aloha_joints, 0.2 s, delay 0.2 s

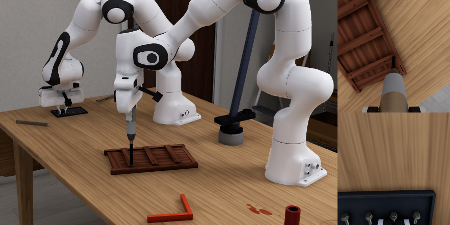R joints 9 40 -42 132 60 30 14, 433 -677 15, 0 0 -100, 99 -10 0, 2. L joints -17 12 54 128 -14 46 1, 491 44 211, -2 1 -100, 71 71 -1, 32. Camera 1359 1529 774, -54 -78 -31, -83 56 2
[-0.300, 0.218, 0.943, 2.236, -0.248, 0.808, 0.020, 0.40, 0.153, 0.703, -0.729, 2.300, 1.053, 0.521, 0.241, 0.02]

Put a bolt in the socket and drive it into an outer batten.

[-0.302, 0.209, 0.946, 2.236, -0.243, 0.812, 0.016, 0.00, 0.151, 0.705, -0.727, 2.299, 1.056, 0.520, 0.239, 0.00]
